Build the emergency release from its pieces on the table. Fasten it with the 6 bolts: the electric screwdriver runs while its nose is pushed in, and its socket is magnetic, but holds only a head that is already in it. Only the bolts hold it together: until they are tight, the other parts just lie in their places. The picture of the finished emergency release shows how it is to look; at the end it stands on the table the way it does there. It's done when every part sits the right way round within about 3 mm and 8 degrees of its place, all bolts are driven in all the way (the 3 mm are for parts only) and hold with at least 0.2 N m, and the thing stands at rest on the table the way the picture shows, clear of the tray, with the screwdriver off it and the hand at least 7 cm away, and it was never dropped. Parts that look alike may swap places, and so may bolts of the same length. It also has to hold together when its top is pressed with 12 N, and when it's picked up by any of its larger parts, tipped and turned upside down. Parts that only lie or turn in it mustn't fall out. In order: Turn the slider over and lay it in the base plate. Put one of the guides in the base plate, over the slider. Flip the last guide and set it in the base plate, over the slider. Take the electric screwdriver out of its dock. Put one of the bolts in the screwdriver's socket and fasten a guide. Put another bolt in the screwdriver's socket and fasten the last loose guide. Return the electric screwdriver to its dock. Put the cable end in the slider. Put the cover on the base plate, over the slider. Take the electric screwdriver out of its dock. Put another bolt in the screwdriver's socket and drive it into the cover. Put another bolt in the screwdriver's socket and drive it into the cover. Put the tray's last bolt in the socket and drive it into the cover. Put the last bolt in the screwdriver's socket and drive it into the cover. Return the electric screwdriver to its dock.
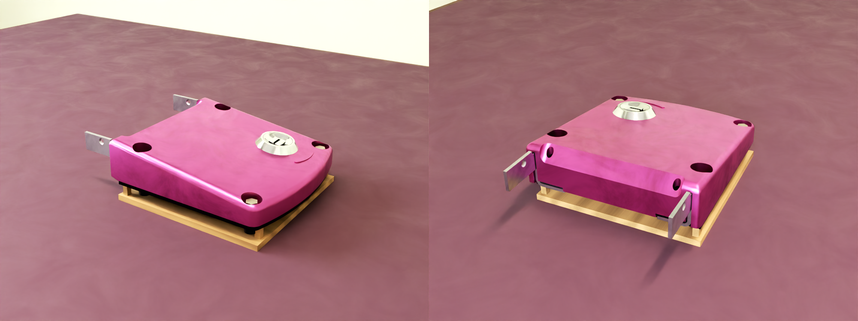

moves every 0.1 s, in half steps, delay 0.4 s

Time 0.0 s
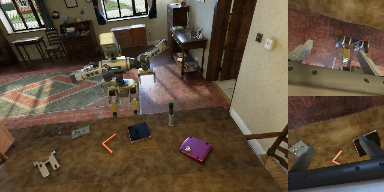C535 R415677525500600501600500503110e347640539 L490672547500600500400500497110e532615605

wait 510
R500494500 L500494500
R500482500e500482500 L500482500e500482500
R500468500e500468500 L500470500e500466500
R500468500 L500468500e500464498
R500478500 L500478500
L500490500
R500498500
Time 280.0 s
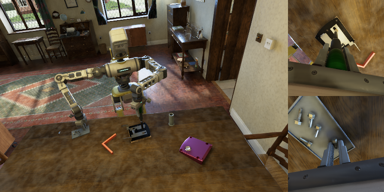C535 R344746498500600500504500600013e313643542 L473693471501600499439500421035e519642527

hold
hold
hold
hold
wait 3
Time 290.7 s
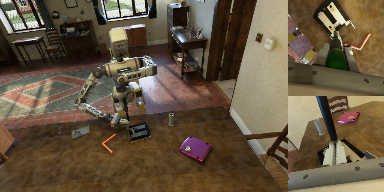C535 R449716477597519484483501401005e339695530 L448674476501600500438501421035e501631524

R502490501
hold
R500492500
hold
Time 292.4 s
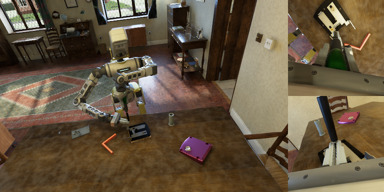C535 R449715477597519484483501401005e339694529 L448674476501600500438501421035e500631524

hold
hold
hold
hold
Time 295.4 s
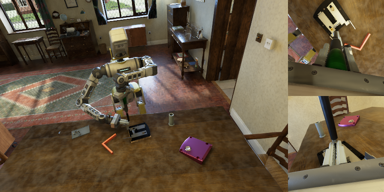C535 R449717477598513483483499401005e342699534 L448674476501600500438501421035e501631523

R502490501
hold
R500492500
R500492500
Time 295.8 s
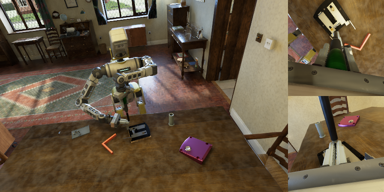C535 R449716477598513483483499401005e341698533 L448674476502600500438501421035e501631524

hold
hold
hold
hold
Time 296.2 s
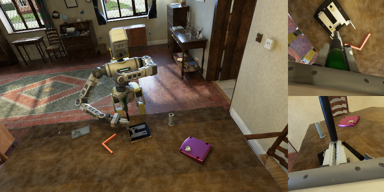C535 R449715477598514483483498401005e341698532 L448673476501600500438501421035e500631524

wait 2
R500496500
R500502500
R500508500
R502512501
R499514502
R499514502
hold
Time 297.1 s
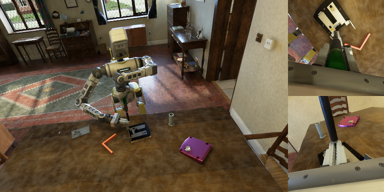C535 R449715477598513483483498401005e341698533 L448673476502600500438501421035e500631524

R500504500
hold
hold
hold
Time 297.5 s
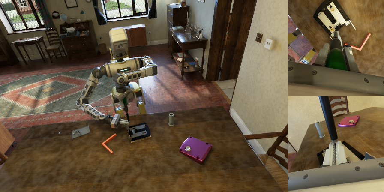C535 R449717477598512483483498401005e342700534 L448674476501600500438501421035e501631523

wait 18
R498496499
R496494499
R496494499
R498494499
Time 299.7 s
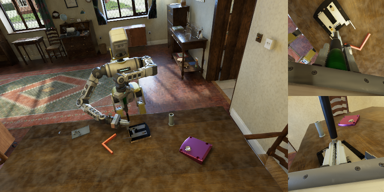C535 R449718477598513483483498401005e342700534 L448674476501600500438501421035e501631523

R500494500
R500492500
R500492500
R500490500
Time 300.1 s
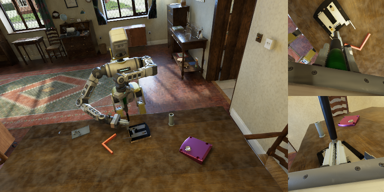C535 R449717477598513483483499401005e342699534 L448674476501600500438501421035e501631523

R502488501
R502488501
R500488500
R500488500
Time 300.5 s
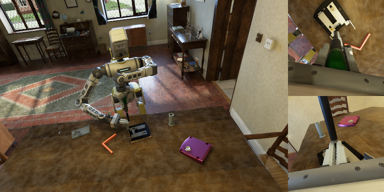C535 R448716476598513483483499401005e341698533 L448674476501600500438501421035e501631524

hold
hold
hold
hold
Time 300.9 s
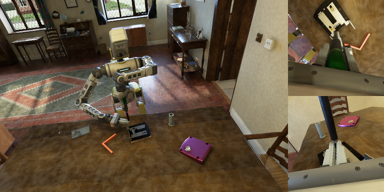C535 R448714477598514484484499401005e340697532 L448673476501600499438500421035e501631524

hold
hold
hold
R500500500
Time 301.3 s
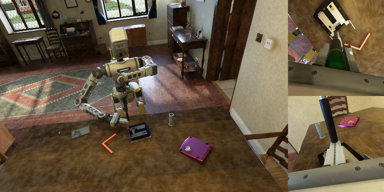C535 R449714476598513483483499401003e340697532 L448673476501600500438501421035e501631524

R500504500500500500512
R499506502
R499506502
hold
hold
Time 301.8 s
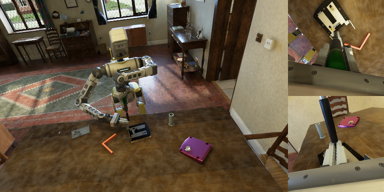C535 R449714476598513483483499401005e340698532 L448673476501600500438501421035e501631524

hold
hold
hold
hold
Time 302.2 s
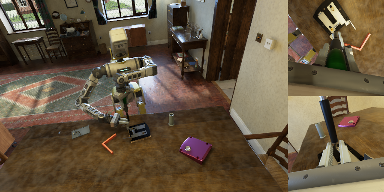C535 R449715477598513483483499401017e341698533 L448674476501600500438501421035e501631523

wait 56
R497500501
R487498502 L500490500
R472496504 L502486501
R454494507 L504506508
R443492508 L505538516
R449492509e466476523 L506562523
R462492509 L504570526
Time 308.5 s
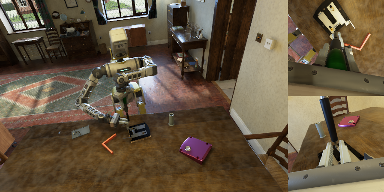C535 R447715477598513483483499401017e339697534 L448673476501600500438501421035e501631524

R480496504 L505568525
L504558520
R500500500 L503542511
L499528504
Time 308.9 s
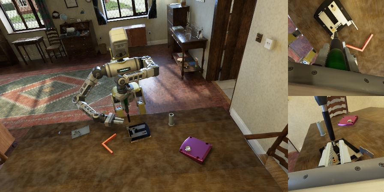C535 R436713479598513483483499401017e332693539 L449682480501600500438501421035e506637524

L498514499
hold
L500498500499500502500
hold
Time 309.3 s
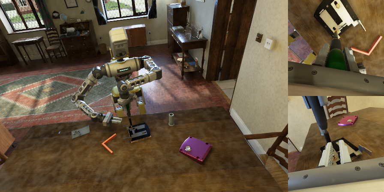C535 R434713479598513483483499401017e331692540 L450694483501600500438501421035e509642524

hold
hold
hold
hold
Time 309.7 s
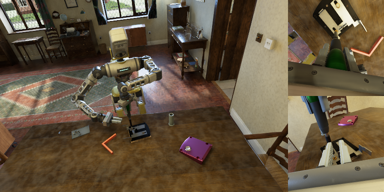C535 R434713479598513483483499401017e331692540 L450696483501600500438500421035e509642524

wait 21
L500500500
L498504499
L498506499
L500504500
L502502501
L503504499
L504506499
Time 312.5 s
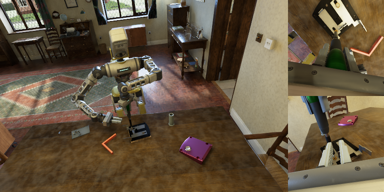C535 R434713479598513483483499401017e331692540 L450696483501600500438500421035e509643524

L504508499
L504510499
L505512497
L503514499
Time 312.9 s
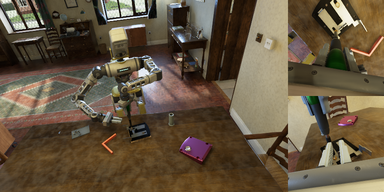C535 R434713479598513483483499401017e331692540 L450697483500600500438500421035e509643524

L498508499
L498506499
hold
hold
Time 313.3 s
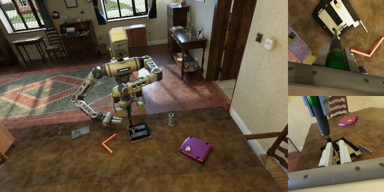C535 R434713479598513483483499401017e331693540 L451699483500600500438500421035e510644524

hold
hold
L500498500
L500502500
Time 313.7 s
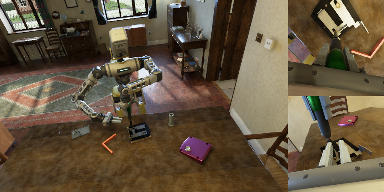C535 R434713479598513483483499401017e331692540 L450700483501600500438501421035e509645524

L500508500
L500512500
L502516501
hold
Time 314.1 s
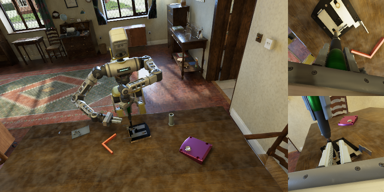C535 R434713479598513483483499401017e331692540 L450700483501600500438500421035e509645524

L502512501
hold
L501512498
L500514500
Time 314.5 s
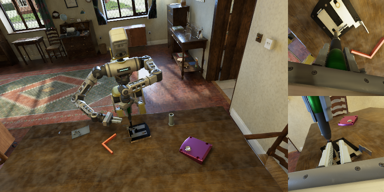C535 R434713479598513483483499401017e331692540 L450701483500600500438500421035e509645524

hold
hold
hold
hold
